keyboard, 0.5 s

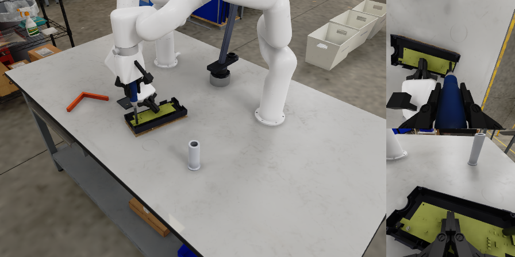R -161 763 1001, 66 52 -54, -63 -1 -78, 0. L -221 622 928, -2 100 -1, -65 -2 -76, 34. Camera 818, 0 66 75, 100 0 0

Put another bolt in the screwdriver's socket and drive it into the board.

L> a1 r8 x34
